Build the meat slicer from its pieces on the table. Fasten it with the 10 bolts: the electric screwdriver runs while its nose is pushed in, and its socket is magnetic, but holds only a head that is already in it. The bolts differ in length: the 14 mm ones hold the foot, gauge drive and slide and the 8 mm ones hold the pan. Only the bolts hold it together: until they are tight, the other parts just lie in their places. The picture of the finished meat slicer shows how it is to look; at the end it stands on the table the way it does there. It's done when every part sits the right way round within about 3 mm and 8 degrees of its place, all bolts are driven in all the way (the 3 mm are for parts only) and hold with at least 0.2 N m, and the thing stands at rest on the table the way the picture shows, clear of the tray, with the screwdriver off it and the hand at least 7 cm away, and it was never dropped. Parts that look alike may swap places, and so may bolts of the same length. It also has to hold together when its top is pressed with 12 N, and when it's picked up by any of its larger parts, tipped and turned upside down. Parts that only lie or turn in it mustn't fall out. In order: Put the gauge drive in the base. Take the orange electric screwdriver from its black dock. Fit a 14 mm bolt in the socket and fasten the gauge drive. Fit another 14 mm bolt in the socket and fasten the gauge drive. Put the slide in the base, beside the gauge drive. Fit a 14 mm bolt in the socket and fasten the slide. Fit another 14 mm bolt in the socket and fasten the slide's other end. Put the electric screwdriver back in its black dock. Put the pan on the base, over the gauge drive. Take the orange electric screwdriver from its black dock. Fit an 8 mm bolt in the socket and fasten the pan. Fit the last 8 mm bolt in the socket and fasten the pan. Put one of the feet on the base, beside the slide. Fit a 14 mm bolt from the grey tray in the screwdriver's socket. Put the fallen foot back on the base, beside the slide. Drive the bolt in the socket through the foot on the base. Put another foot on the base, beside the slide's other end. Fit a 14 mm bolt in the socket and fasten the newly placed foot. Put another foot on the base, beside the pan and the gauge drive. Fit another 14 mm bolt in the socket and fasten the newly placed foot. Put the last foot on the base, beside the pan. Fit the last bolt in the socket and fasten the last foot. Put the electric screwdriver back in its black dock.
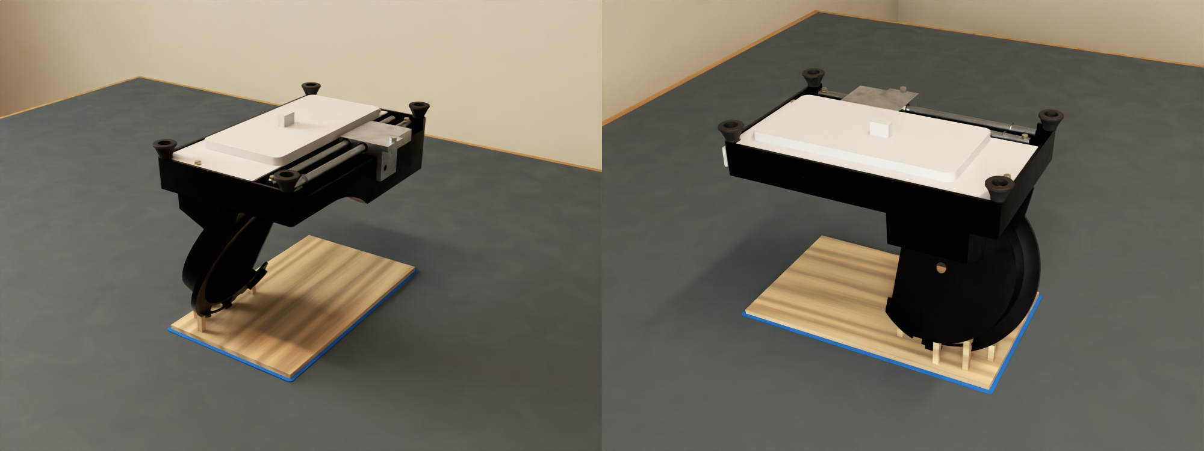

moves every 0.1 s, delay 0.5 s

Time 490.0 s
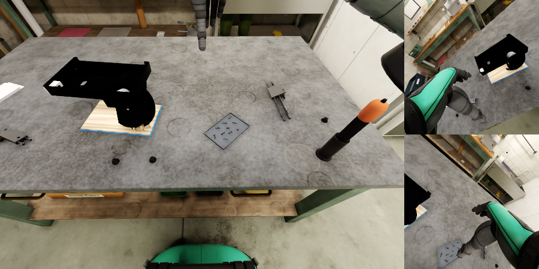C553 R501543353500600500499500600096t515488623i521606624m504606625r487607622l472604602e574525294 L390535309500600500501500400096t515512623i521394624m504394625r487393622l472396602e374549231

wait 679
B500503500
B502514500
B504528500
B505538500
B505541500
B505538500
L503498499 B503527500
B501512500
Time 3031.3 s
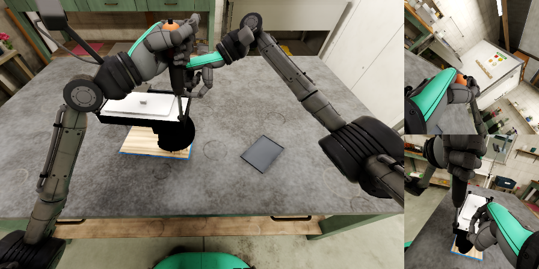C551 R492574341472588461405480522000t517541606i520552607m507545564r490542558l479541552e570563290 L502529328599489496497513401000t536436603i520463569m505465569r491468563l478468559e420596252

Li501491487
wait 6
Ll501493490
hold
hold
Lm500491492l500493491
hold
hold
hold
hold
L500499500
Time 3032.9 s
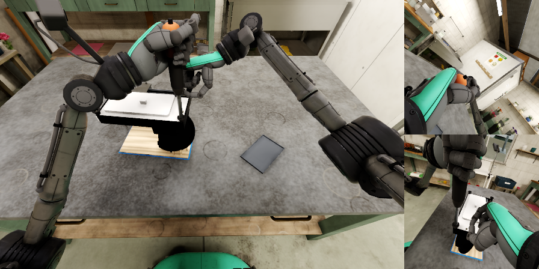C551 R492574341472588461405480522000t517541606i520552607m507545564r490542558l479541552e570563290 L502529328599489496497513401000t536436603i520463569m506465568r491468563l479468558e420596252

L499497500
hold
L500497498r500488492
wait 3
Li501491486
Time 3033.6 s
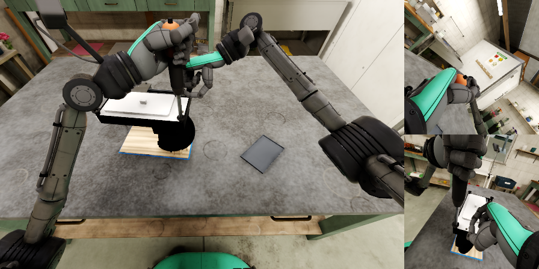C551 R492574341472588461405480522000t517541606i520552607m507545564r490542558l479541552e570563290 L502529328599489496497513401000t536436603i520463569m506465568r491467563l478468558e420596252

Ll500493492
L500501499
hold
L500502500m499491492
hold
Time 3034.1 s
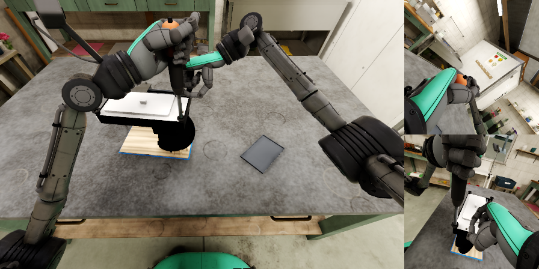C551 R492574341472588461405480522000t517541606i520552607m507545564r490542558l479541552e570563290 L502528327599489496498513401000t536436603i520463569m506465568r491467563l478468558e421596252

hold
hold
Lr500488491
hold
Lm500491492
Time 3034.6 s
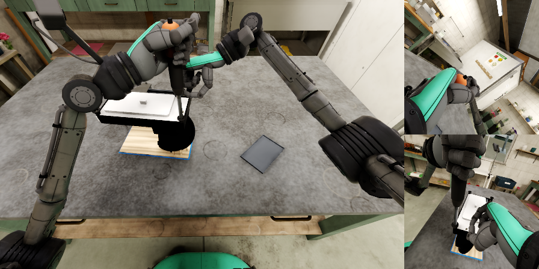C551 R492574341472588461405480522000t517541606i520552607m507545564r490542558l479541552e570563290 L502529327599489496497513401000t536436603i520463569m506465568r491467563l478468559e420596252

hold
hold
hold
hold
hold
Lr500488493
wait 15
L499498500
L499497500
L500497501r499487493
L501498501
hold
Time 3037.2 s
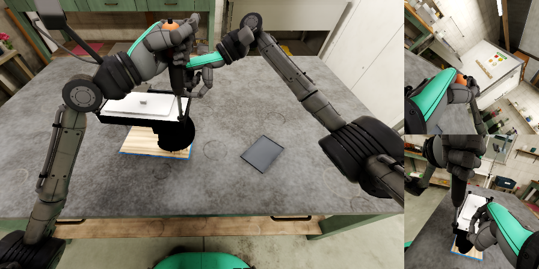C551 R492574341472588461405480522000t517541606i520552607m507545564r490542558l479541552e570563290 L502529327599489496497513401000t536436603i520463569m505465568r491468562l478467559e420596252

L500499500
hold
hold
L500500499r500488492
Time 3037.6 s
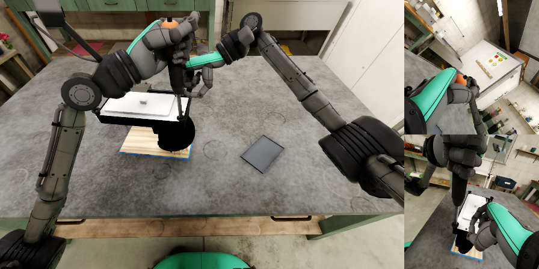C551 R492574341472588461405480522000t517541606i520552607m507545564r490542558l479541552e571563290 L502528328599489496498513401000t536436603i520463569m505465568r491468563l478467559e421596252

L500501499m500491492
L501502499
Ll499493492
hold
L500501500
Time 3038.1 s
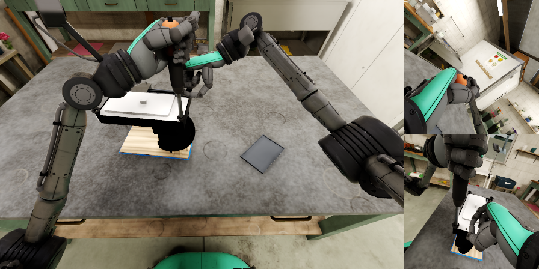C551 R492574341472588461405480522000t517541606i520552607m507545564r490542558l479541552e571563290 L502528328599489496498513401000t536436603i520463569m505465568r490467563l478467559e421596253

Ll500493492
hold
hold
hold
hold
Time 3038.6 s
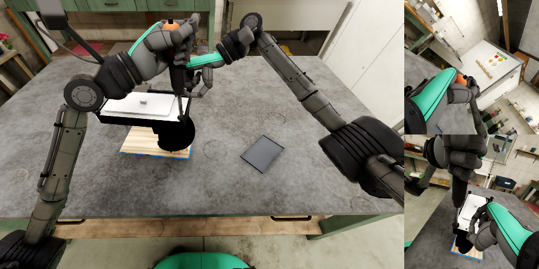C551 R492574341472588461405480522000t517541606i520552607m507545564r490542558l479541552e570563290 L502529328599489496497513401000t536436603i520463569m506465568r490467563l478468559e421596252

Lr501488491l500493491
hold
hold
hold
L500500500r500488492l501493491
hold
hold
hold
Ll500493491
hold
Lr499488493
hold
hold
Ll500493492
Li502491486
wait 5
L499498500
L499497501
hold
L500497500
Li501491486
Lr500487493
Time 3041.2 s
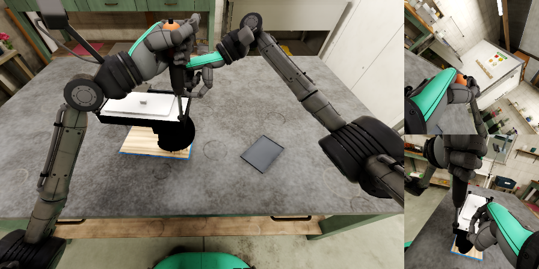C551 R492574341472588461405480522000t517541606i520552607m507545564r490542558l479541552e570563290 L502529328599489496497513401000t536436603i520463569m506465568r491468562l478467559e421596252

hold
hold
L500500499
L500501499
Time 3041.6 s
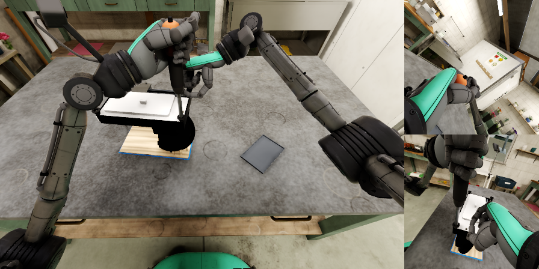C551 R492574341472588461405480522000t517541606i520552607m507545564r490542558l479541552e571563290 L502529328599489496497513401000t536436603i520463569m506465568r491468562l478467559e421596253

L500502499r500488492
hold
L500501500
Ll499493491
L500501500
hold
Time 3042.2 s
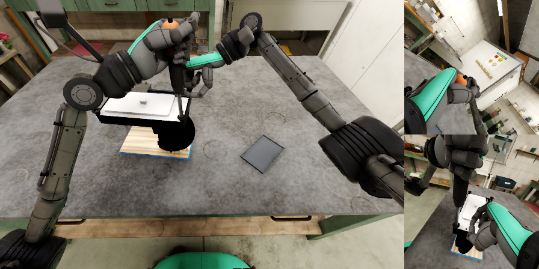C551 R492574341472588461405480522000t517541606i520552607m507545564r490542558l479541552e570563290 L502529328599489496498513401000t536436603i520463569m506465568r491467563l478467559e421596252

Ll500493491
hold
hold
Lr500488491
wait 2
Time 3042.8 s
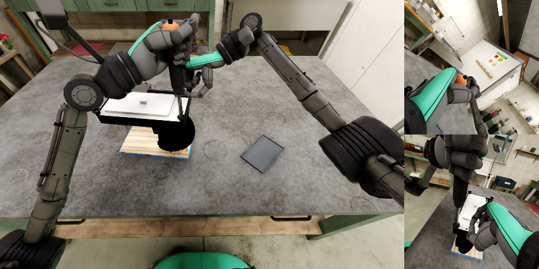C551 R492574341472588461405480522000t517541606i520552607m507545564r490542558l479541552e570563290 L502529328599489496497513401000t536436603i520463569m506465568r491467563l478468559e420596252

Ll500493491
hold
Lm499491492
hold
hold
Ll501493491
hold
Lm500491492
Lr500488493l500493491
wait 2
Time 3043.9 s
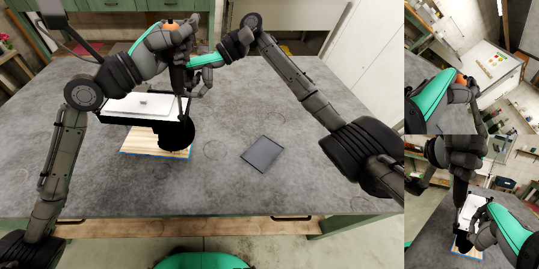C551 R492574341472588461405480522000t517541606i520552607m507545564r490542558l479541552e570563290 L502529328599489496497513401000t536436603i520463569m505465569r491468562l478468559e420596252

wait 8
L500499500i501491486
L500497500
hold
hold
L500498498
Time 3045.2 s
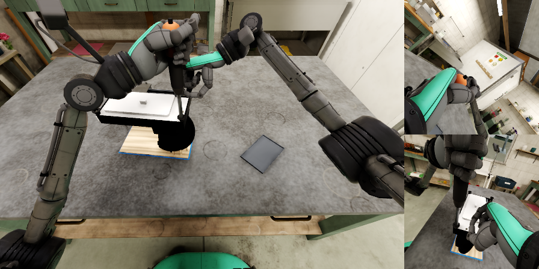C551 R492574341472588461405480522000t517541606i520552607m507545564r490542558l479541552e570563290 L502529328599489496497513401000t536436603i520463569m505465569r491468562l478467559e420596252

hold
hold
Lr500487493
L500500500
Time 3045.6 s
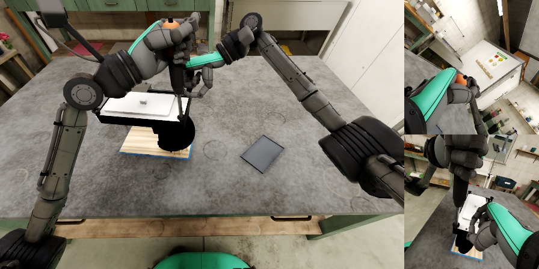C551 R492574341472588461405480522000t517541606i520552607m507545564r490542558l479541552e571563290 L502529328599489496497513401000t536436603i520463569m505465568r491468562l478467559e421596253

L500501500m500491492
L500502499
hold
L500501499l499493492
Lr500488492
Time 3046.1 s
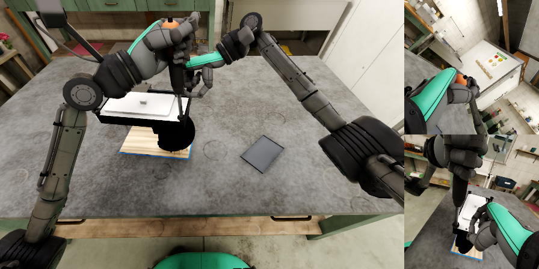C551 R492574341472588461405480522000t517541606i520552607m507545564r490542558l479541552e570563290 L502528328599489496498513401000t536436603i520463569m505465569r491468563l478467559e421596252

hold
hold
Ll500493491
hold
hold
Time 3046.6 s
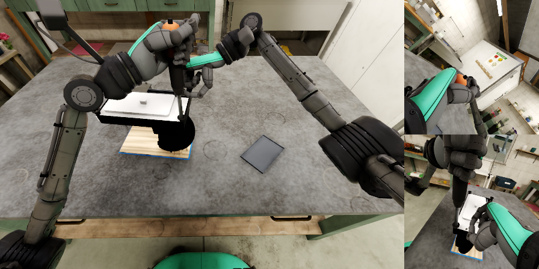C551 R492574341472588461405480522000t517541606i520552607m507545564r490542558l479541552e570563290 L502529328599489496497513401000t536436603i520463569m506465569r491467563l478468559e420596252

hold
hold
Lr500488491
Ll501493491
hold
hold
Ll500493491
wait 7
Lr500488493
hold
hold
hold
hold
hold
L499499500
L499497500
hold
hold
hold
Ll499493491
hold
hold
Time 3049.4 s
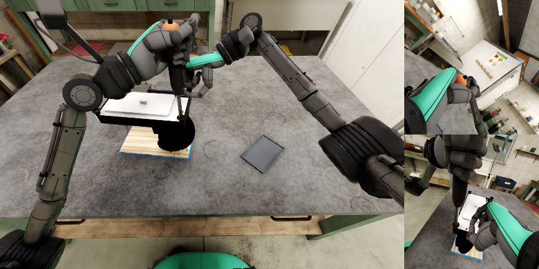C551 R492574341472588461405480522000t517541606i520552607m507545564r490542558l479541552e570563290 L502529328599489496497513401000t536436603i520463569m506465569r491468562l478467559e420596252

L500500500
L500501500l500493491
L500502499
L500502499
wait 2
Ll501493491
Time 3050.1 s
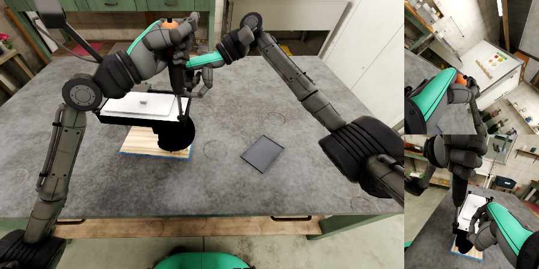C551 R492574341472588461405480522000t517541606i520552607m507545564r490542558l479541552e571563290 L502529328599489496498513401000t536436603i520463569m506465569r491468563l478468559e421596252

hold
hold
Ll500493491
hold
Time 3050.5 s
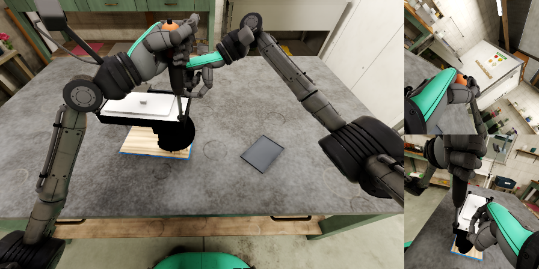C551 R492574341472588461405480522000t517541606i520552607m507545564r490542558l479541552e570563290 L502529328599489496497513401000t536436603i520463569m505465568r490467563l478467559e420596252

hold
hold
Lr499487493
Lm499491491
hold
hold
hold
Lr500488492
Lm500491492
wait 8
Lr500488491
Li501491487
L500500500m500491492
L500498500
L500497500
L501497500
hold
L501499500
